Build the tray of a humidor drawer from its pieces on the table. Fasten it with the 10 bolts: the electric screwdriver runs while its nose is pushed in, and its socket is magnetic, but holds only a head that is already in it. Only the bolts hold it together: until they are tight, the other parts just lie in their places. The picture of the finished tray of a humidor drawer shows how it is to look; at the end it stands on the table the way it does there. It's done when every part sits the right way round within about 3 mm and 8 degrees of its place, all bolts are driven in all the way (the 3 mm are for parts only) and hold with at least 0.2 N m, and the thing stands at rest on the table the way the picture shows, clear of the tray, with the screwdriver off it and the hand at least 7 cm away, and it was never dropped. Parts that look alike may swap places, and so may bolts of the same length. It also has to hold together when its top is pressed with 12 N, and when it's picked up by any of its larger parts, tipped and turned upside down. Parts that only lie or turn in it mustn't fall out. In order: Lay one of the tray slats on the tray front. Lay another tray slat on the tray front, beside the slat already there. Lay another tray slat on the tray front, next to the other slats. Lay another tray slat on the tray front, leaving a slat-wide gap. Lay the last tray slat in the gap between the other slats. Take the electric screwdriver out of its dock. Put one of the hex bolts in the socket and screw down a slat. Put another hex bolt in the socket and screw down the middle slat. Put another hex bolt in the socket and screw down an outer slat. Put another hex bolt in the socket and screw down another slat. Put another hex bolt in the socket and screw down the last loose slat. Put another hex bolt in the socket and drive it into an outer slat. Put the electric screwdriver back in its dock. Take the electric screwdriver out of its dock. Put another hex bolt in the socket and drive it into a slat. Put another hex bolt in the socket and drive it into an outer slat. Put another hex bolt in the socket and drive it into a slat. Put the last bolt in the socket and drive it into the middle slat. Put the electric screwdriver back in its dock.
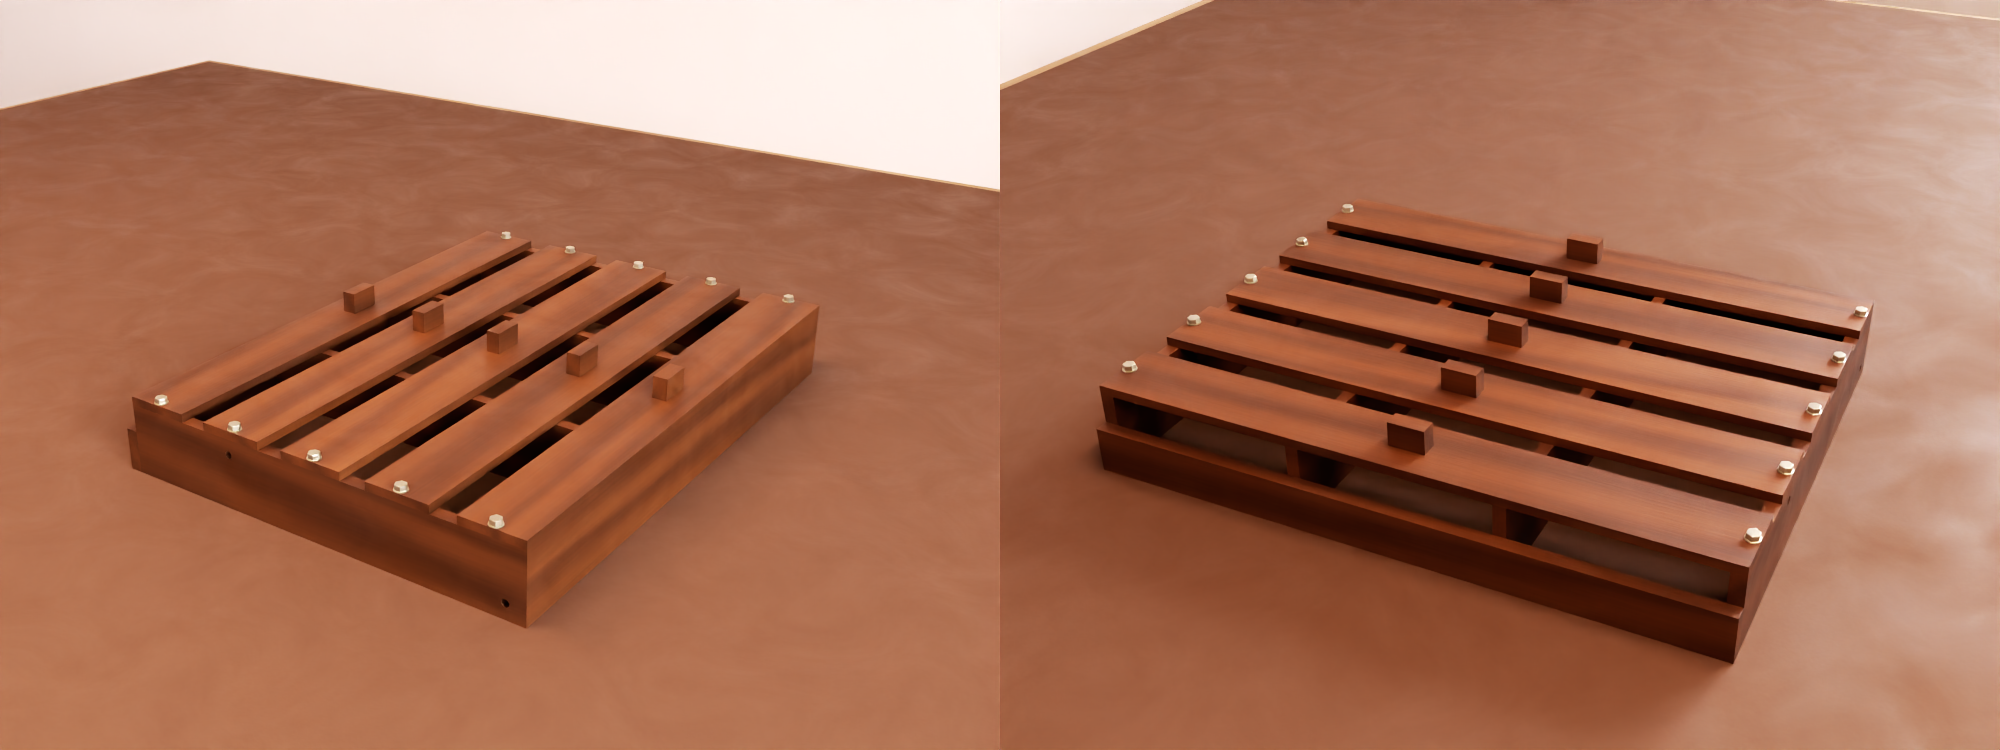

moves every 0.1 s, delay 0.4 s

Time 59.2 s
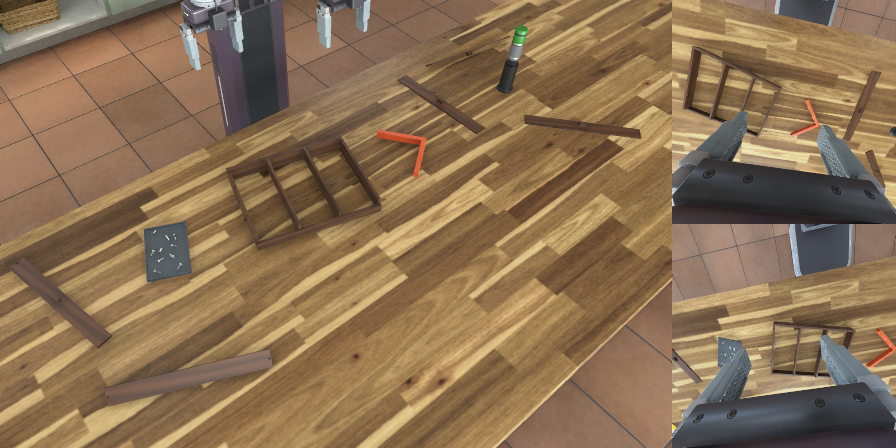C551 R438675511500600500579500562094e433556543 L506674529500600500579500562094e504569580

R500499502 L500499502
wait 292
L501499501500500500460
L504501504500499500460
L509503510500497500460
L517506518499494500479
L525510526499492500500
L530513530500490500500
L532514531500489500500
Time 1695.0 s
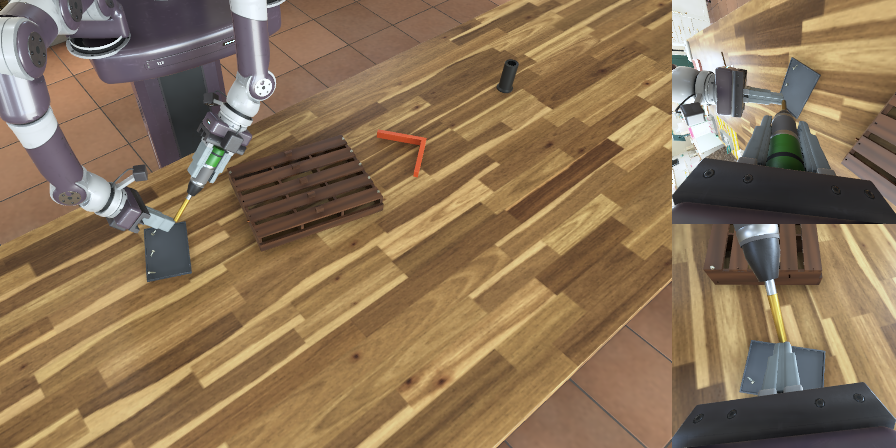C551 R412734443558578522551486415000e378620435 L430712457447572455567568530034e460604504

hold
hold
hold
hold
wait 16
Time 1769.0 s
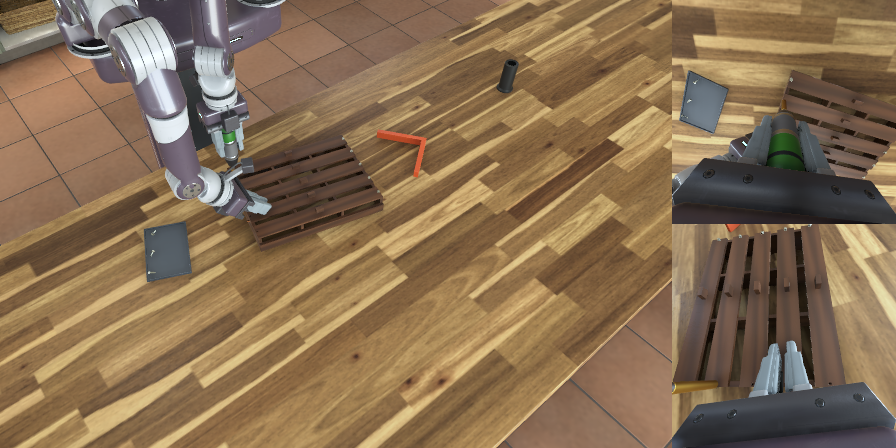C551 R461741462558574535552500414010e423629448 L443714480500600499586501552034e446590501

hold
hold
hold
hold
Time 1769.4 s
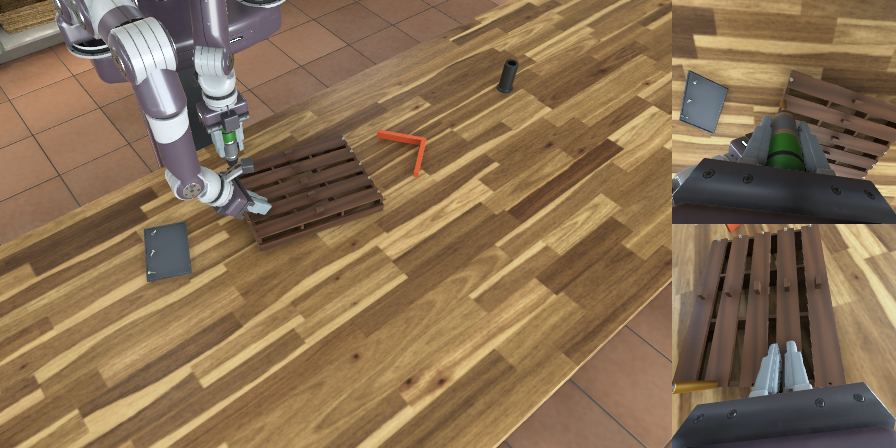C551 R461741462558574535552500414010e423629448 L443714480500600499586501552034e446590501

hold
hold
hold
hold
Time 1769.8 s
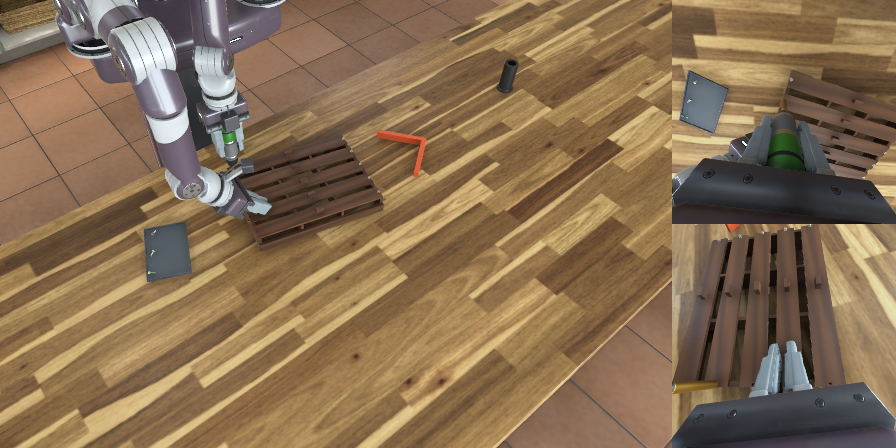C551 R461741462558574535552500414010e423629448 L443714480500600499586501552034e446590501

hold
hold
hold
hold
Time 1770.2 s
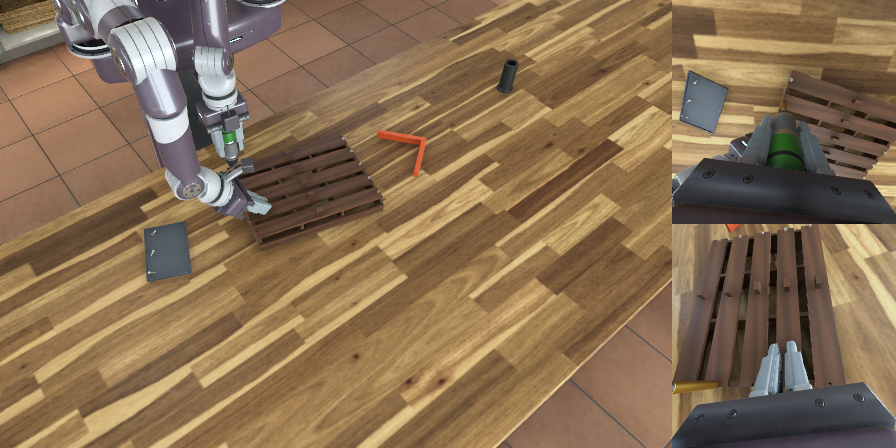C551 R461741462558574535552500414010e423629448 L443714480500600499586501552034e446590501

hold
hold
hold
hold
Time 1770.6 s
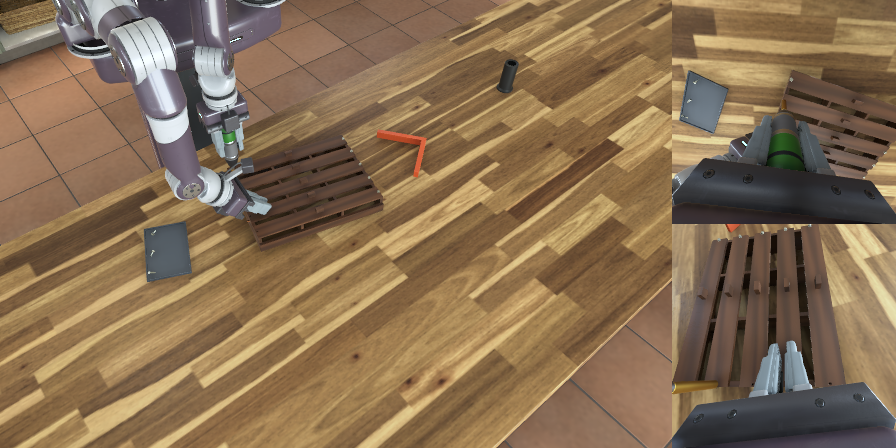C551 R461741462558574535552500414010e423629448 L443714480500600499586501552034e446590501

hold
hold
hold
hold
